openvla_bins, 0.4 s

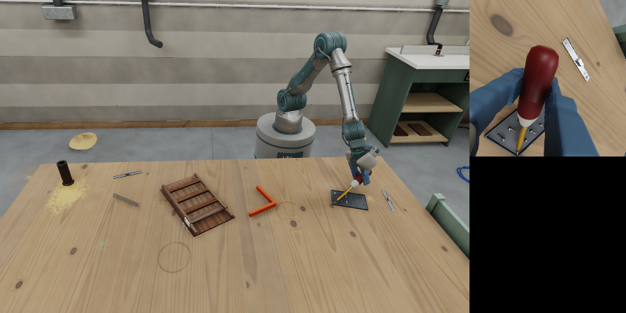R 576 109 1351, 35 87 36, 45 18 -88, 32. Base. Camera 1654, 3 -82 -56

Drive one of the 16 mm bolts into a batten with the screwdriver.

124 127 131 128 122 124 64 128 128 128
